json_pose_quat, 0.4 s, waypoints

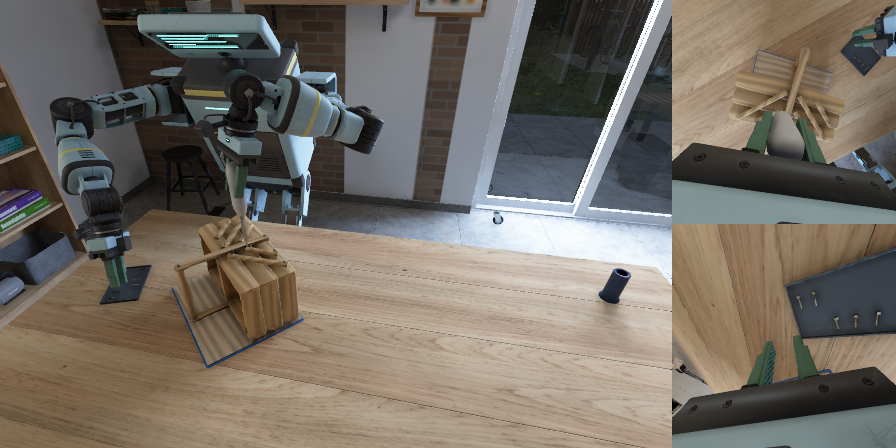R 634 -142 832, 38 20 -90, -88 -24 -42, 26. L 565 197 1102, 19 -16 -97, -65 -76 0, 33. Base. Camera 1211 565 1468, -82 -18 -54, -21 98 0
{"right": {"position": [0.634, -0.142, 0.832], "rotation": [0.198, -0.782, 0.584, -0.093], "gripper": 0.026}, "left": {"position": [0.565, 0.197, 1.102], "rotation": [0.043, 0.931, -0.344, 0.117], "gripper": 0.033}, "base": [0.000, 0.000, 0.000]}

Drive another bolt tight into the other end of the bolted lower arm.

{"right": {"position": [0.591, -0.167, 0.835], "rotation": [0.023, -0.842, 0.538, -0.021]}, "left": {"position": [0.565, 0.197, 1.105], "rotation": [0.043, 0.931, -0.344, 0.119], "gripper": 0.000}}
